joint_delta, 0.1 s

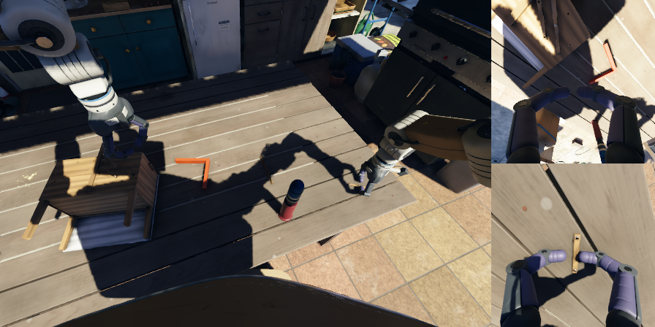R joints 74 28 -127 42 -46 20 -47, 452 -416 0, 0 0 -100, -96 27 -1, 17, tips 0 -18 128, 0 16 127. L joints 114 32 -119 96 -72 17 -55, 419 281 251, 0 0 -100, 89 -46 0, 9, tips 0 13 130, 0 -12 130. Torso joints 563. Base. Head 0 55. Camera 91 0 662, 57 0 -82, 0 -100 0

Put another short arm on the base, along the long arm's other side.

R499497499496500503500495t500503500i500498500 L500500500500500500500501t500500500i500500500 B500500500
